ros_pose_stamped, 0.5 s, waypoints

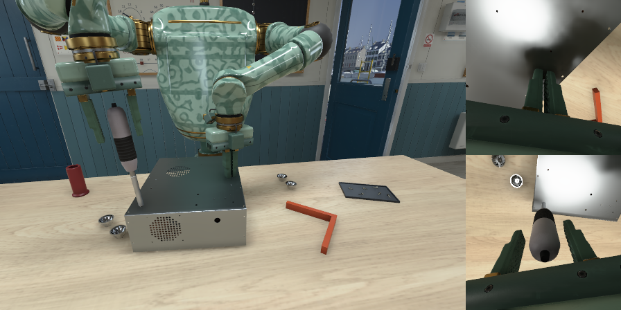R 567 -184 266, -4 8 -100, -30 95 8, 54. L 461 32 120, 0 0 -100, -32 95 0, 5. Base. Camera 981 -32 364, -93 13 -35, 14 99 -1
right_pose: {position: {x: 0.5669, y: -0.1840, z: 0.2665}, orientation: {x: 0.151, y: -0.988, z: -0.041, w: 0.012}}
right_gripper: {position: 0.0538}
left_pose: {position: {x: 0.4613, y: 0.0316, z: 0.1198}, orientation: {x: -0.164, y: 0.987, z: -0.002, w: 0.001}}
left_gripper: {position: 0.0046}
base: {forward: 0.0000, left: 0.0000, turn_left: 0.000}

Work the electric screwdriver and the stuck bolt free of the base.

right_pose: {position: {x: 0.5677, y: -0.1831, z: 0.2598}, orientation: {x: -0.023, y: -0.999, z: -0.038, w: 0.009}}
left_pose: {position: {x: 0.4615, y: 0.0325, z: 0.1094}, orientation: {x: -0.164, y: 0.986, z: -0.002, w: 0.000}}
left_gripper: {position: 0.0032}
